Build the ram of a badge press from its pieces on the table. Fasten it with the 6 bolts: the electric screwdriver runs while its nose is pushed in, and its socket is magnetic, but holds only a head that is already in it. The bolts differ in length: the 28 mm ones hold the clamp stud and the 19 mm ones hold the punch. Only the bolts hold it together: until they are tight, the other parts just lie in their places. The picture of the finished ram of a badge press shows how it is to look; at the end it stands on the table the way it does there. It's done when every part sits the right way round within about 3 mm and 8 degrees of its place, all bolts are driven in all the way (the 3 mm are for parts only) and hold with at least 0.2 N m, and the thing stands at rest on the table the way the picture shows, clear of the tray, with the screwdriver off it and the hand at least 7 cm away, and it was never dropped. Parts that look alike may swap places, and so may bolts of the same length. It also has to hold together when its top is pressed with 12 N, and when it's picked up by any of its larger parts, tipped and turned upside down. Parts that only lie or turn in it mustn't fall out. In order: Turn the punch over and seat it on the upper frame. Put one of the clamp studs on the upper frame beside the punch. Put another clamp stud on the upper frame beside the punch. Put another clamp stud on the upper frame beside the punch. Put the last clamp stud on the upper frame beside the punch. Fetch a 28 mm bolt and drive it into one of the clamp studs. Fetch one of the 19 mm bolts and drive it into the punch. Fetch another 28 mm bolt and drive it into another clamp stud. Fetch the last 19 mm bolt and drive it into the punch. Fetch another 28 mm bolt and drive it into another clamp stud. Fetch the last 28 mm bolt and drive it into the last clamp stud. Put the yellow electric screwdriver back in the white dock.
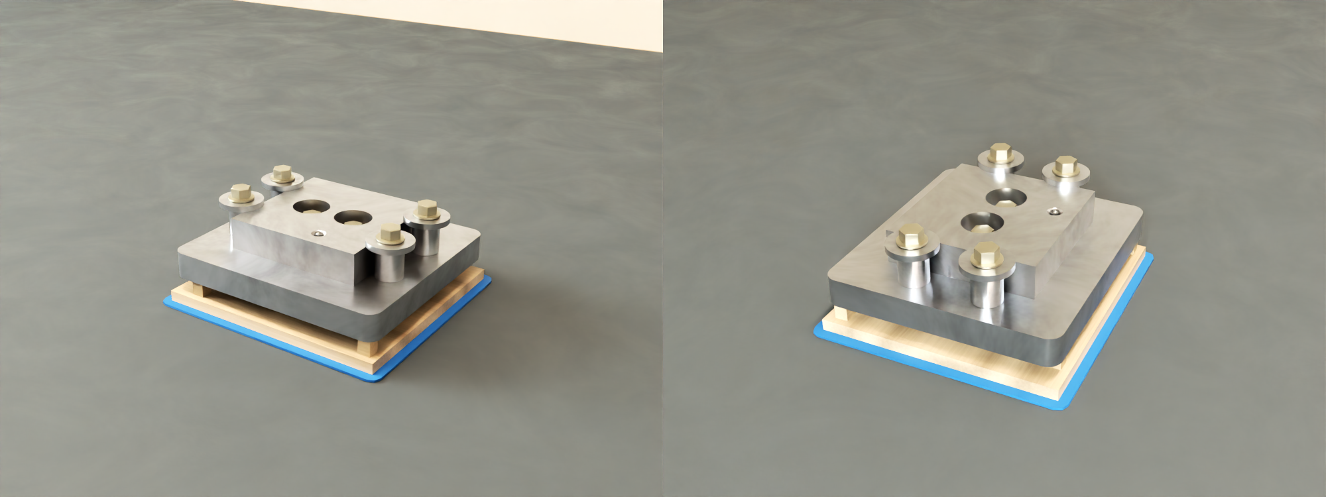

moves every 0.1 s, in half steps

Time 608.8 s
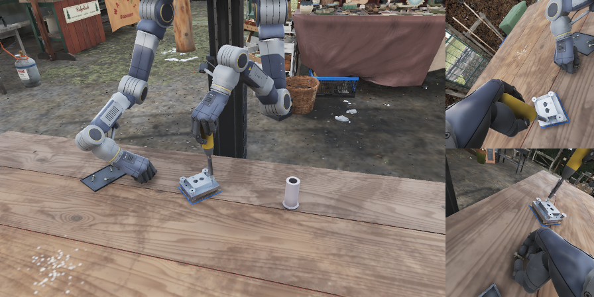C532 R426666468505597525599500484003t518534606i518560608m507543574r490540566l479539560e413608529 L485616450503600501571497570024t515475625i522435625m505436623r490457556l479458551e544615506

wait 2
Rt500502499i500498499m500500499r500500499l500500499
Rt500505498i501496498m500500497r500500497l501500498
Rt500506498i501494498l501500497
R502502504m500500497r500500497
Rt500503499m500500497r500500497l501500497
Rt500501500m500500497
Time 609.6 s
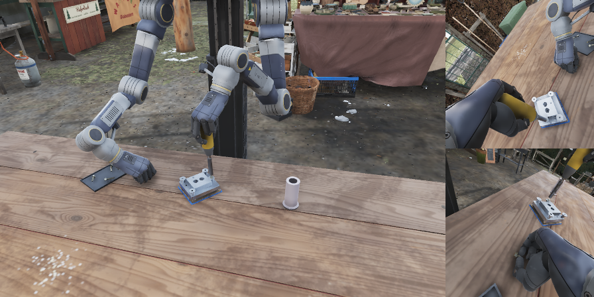C532 R426666468504597525599500484000t518539604i519555606m507543571r490540563l479539557e413608529 L485616450503600501571497570024t515475625i522435625m505436623r490457556l479458551e544615506

Rt500500501i500500501m500500497r500500497l500500498
Rt500501501m500500497r500501498l500501499 Lm500509496
Ri500499501m500501498
Rt500502500i500499500
Rl500501500 Li499515494
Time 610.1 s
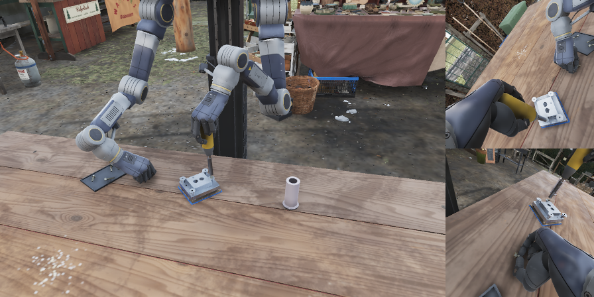C532 R426666468504597525599500484000t518539605i519555606m507544566r490541560l479540554e413608529 L485616450503600501571497570024t515475625i522435625m505436623r490457556l479458551e544615506

Ri500498500
Rm500500501
Lt503473491m500510496
Rt500502500
hold
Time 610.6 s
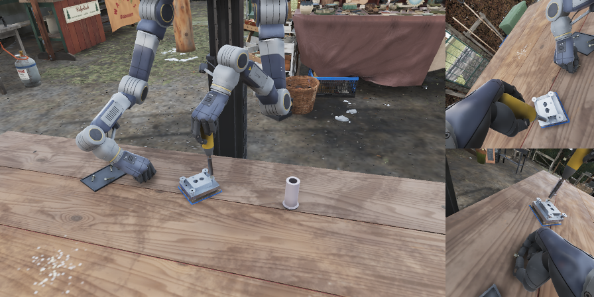C532 R426666468504597525599500484000t518539605i519555607m507544567r490541559l479541554e413608529 L485616450503600501571497570024t515475625i522435624m505436623r490457556l479458551e544615506

Lt503472491
hold
Li499516494
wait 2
Lt503473491
hold
Lt503473492
Li497515494
Lt503474492
hold
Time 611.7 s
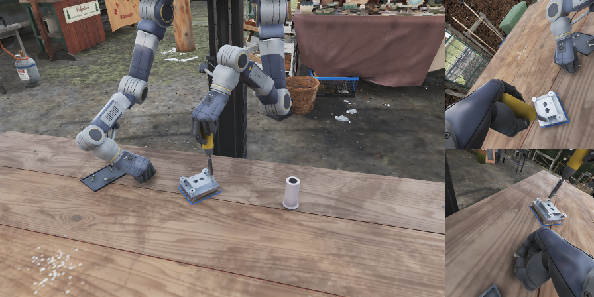C532 R426666468504597525599500484000t518540605i519555607m507544567r490541559l479541554e413608529 L485616450503600501571497570024t515475625i522435624m505436623r490457556l479458551e544615506

Li499515495
Lt503473491
hold
Li498515494
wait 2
Lt504473491
L500494502t504472491i499516494
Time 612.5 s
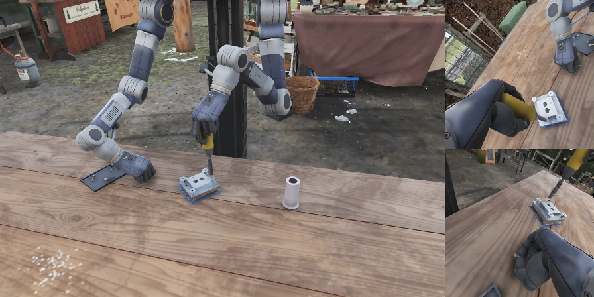C532 R426666468504597525599500484000t518540605i519555607m507544567r490541559l479541554e413608529 L485616450503600501571497570024t515475625i522435624m505436623r490457556l479458551e544615506

R500500502 L500490502
R498494502 L502484502500498500500t503472491
R500486502 L506478503502494502500
R502476502t501503499i501497498 L511474505507486505500
R506466499502504500500i501496498m500500499 L519478506513476511500t503473491
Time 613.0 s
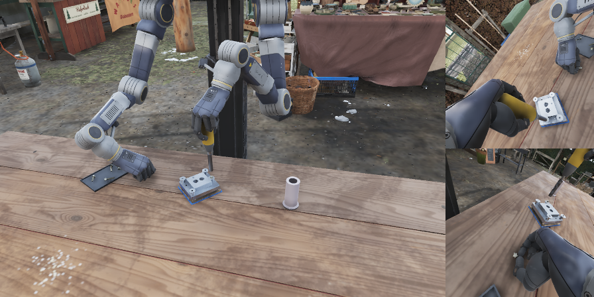C532 R426664468504597525599500484000t518540605i519555607m507544567r490541559l479541554e413608530 L485613450502600503569496573024t515475625i523435624m506436623r490457556l479458551e543614504

R512460499504508498500t501504498m500500498r500501499l500500499 L527484507518466514500
R521460493504514496500t500505498i501495497r500501498l500501498 L535492506522458518500
R531464490505518495500m500500498 L539496508524454519500
R539470485507522493500m500501498r500501498l500501498 L539500510524452519500
R540476483507526493500r500501498 L537500510524452519500
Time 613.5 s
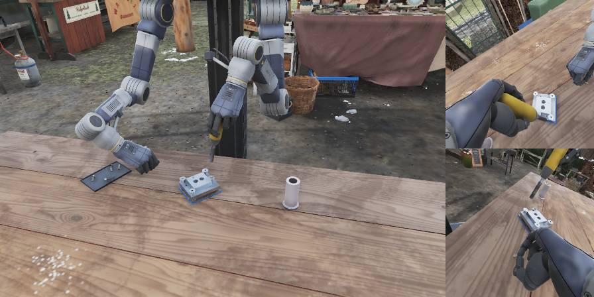C532 R432654466512595529595497470000t518540605i519555607m507545564r490542557l478542552e415609530 L494610452480596520536488593024t515475625i523435624m506436623r490457556l479458551e543616508

R539478485507528493500m500500498 L537502510526454519500
R539480485507526493500 L537504510526454517500
R539484485507526493500 L535506510524454517500
R541486485507528491500 L536506512524452519500
R543486485507530491500 L536508512524452519500t504473491
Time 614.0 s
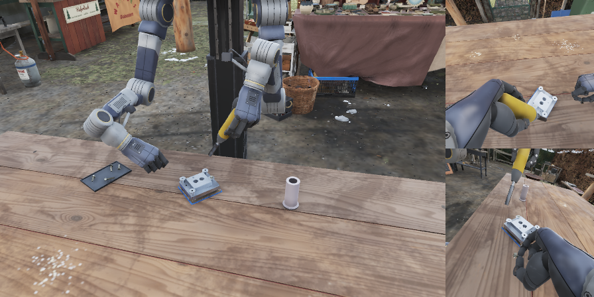C532 R442650461524592531586494449000t518540605i519555607m507545563r490543556l478542551e419611531 L501612454455585527500470596024t515475625i523435624m505436623r490457556l479458551e543618516

R545488485507530493500 L536508512524454517500
R545486485507528493500 L536510512524454517500
R545488485509528491500 L538510514524454519500
R543488485509530491500e510506513 L538512514524454519500
R543490485507530493500 L538512512524454517500
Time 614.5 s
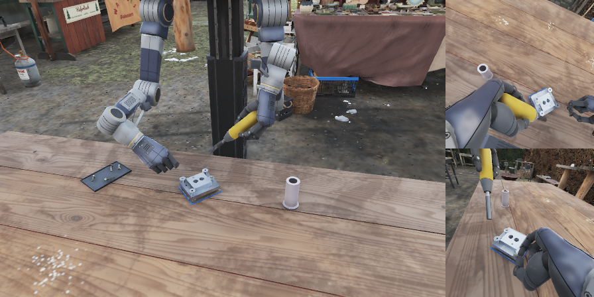C532 R455646457539587529568494427000t518540605i519555607m507545562r490543556l478542551e424613535 L510614457430569518468447578024t515475625i523435624m505436623r490457556l479458551e542620526

R543494485507528493500 L534514514524454517500
R545498487507528491500 L532516516524454519500
R545500485507530491500 L532518516524454519500
R545502487507530493500i501494497 L534518514524454519500
R543502487507528493500 L532520514524454519500t505473491
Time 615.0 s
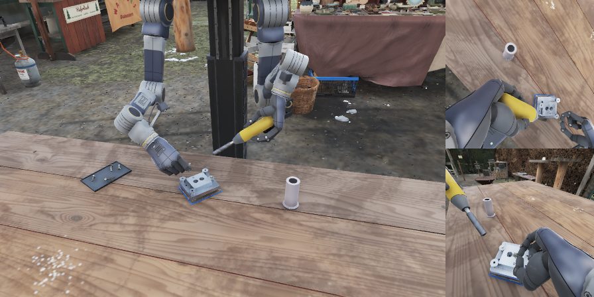C532 R469645451554581522543496410000t518540605i519555607m507545562r490543556l478542551e428616539 L520619460414551495452423541024t515475625i523435624m505436623r490457556l479458551e540620535

R539506489507526493500 L524522515522458518500
R533514490505522493500 L513524511518466512500
R524522495504516496500 L503526506513476509500m500511495
R512528497502510498500 L490528503509486505500t503473491
R504528500 L484526500
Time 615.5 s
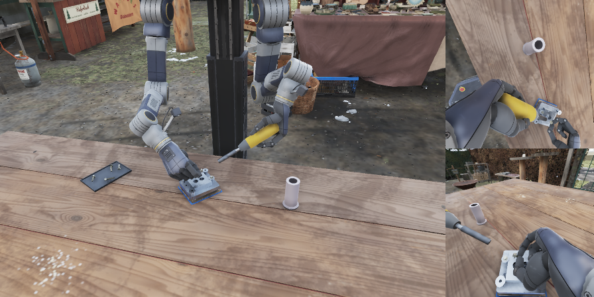C532 R477649448561578516527500404000t518540606i520555608m507545562r490543556l478542551e431617542 L523625461413543478453413516024t516475625i523435624m506436623r490457556l479458551e538619543

R498522502500502500500 L486520500
R498512502 L492510501
L496504502
R500500502
Rt501505498
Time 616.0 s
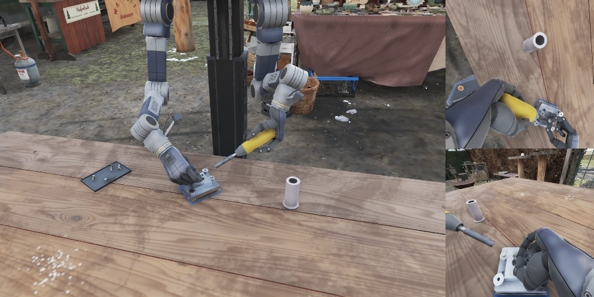C532 R477653448561577516525500403000t518540606i520555608m507545562r490543556l478542551e432617542 L521630461413543477453413514024t515475625i523435624m506436623r490457556l479458551e538619545

hold
hold
hold
hold
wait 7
Ri500494496
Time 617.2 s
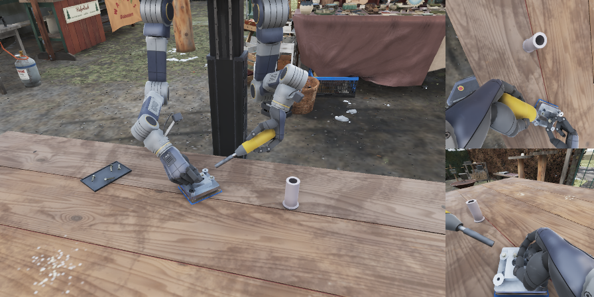C532 R477653448561577516525500403000t518540606i520555608m507545562r490543556l478542551e432617542 L521630461413543477453413514024t515475625i523435624m506436623r490457556l479458551e538619545

hold
hold
Ri501495496
hold
hold
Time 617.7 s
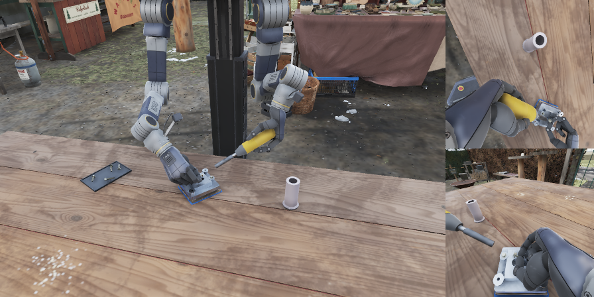C532 R477653448561577516525500403000t518540606i519555607m507545562r490543556l478542551e432617542 L521630461413543477453413514024t515475625i523435624m506436623r490457556l479458551e538619545

hold
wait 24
R498500502 L498500500
R496502502 L494504499
R492506501 L488506497
R490510499 L484510498
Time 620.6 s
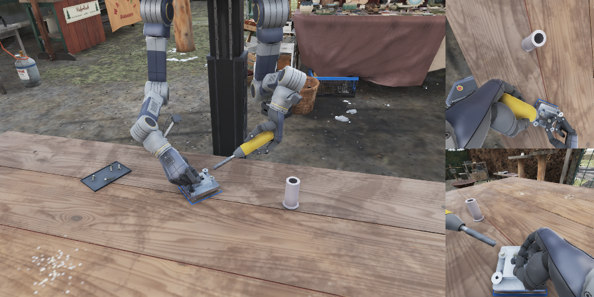C532 R476654448561577516525500403000t518540606i519555607m507545562r490543556l478542551e432617542 L519631460413543477453413514024t515475625i523435624m506436623r490457556l479458551e538619546

R492508499 L482510498
R494506499 L482510498500500502500
R496504500 L482510498
R496502500 L483510496
L486506498
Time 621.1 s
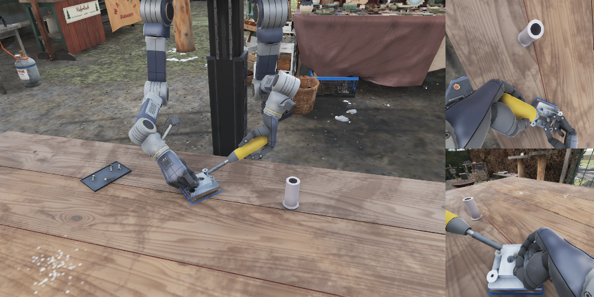C532 R474656447561577516525500403000t518540606i519555607m507545562r490543556l478542551e431617542 L514635459412542477454412514024t515475625i523435624m506436623r490457556l479458551e538619547

L490504497
R500500504
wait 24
Rt500504498
hold
hold
hold
Li497516495
hold
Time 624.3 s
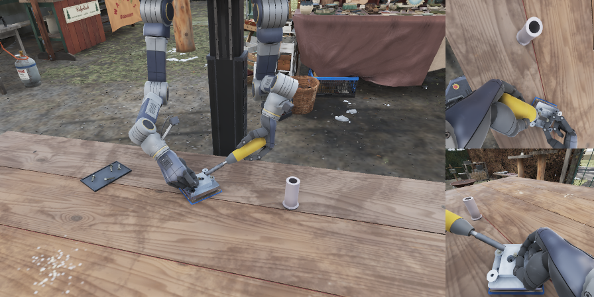C532 R474656448561578516525500403000t518540606i519555607m507545562r490543556l478542551e431617542 L513635458412542477454412514024t515475625i523435624m506436623r490457556l479458551e539619547

hold
Li499515495
hold
Lt502474492
hold
Lm501511495
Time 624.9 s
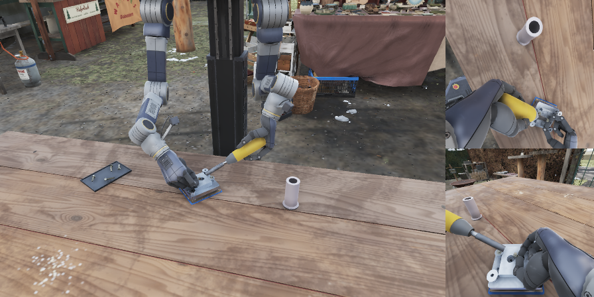C532 R474656448561578516525500403000t518540606i519555607m507545562r490543556l478542551e431617542 L513635458412542477454412514024t515475625i522435625m505436624r490457556l479458551e539619547

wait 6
Lt503475492
hold
L498500502
L496502500t503474492
L492502501
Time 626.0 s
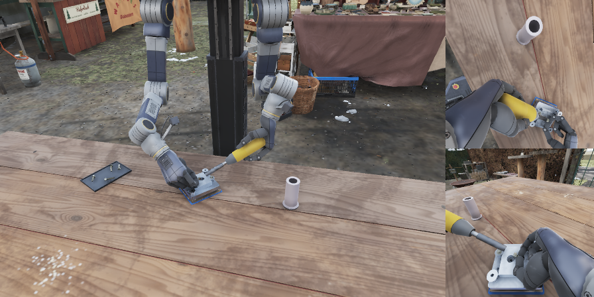C532 R474656448561578516525500403000t518540606i519555607m507545562r490543556l478542551e431617542 L512636458412542477454412514024t515475625i523435625m507436624r490457556l479458551e539619547

L490502499
L488504499
L488504499
L488502501
R500498502 L490502501t504474492
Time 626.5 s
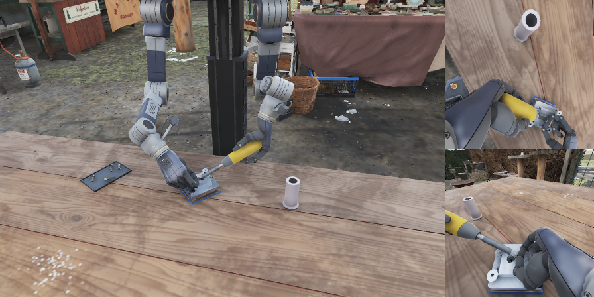C532 R474656448561578516525500403000t518540606i519555607m507545562r490543556l478542551e431617542 L509637457412542477454412514024t515475625i523435625m507436624r490457556l479458551e539619547

L492502499
L492500499
L494500501t503474492
L494500503
L494500503
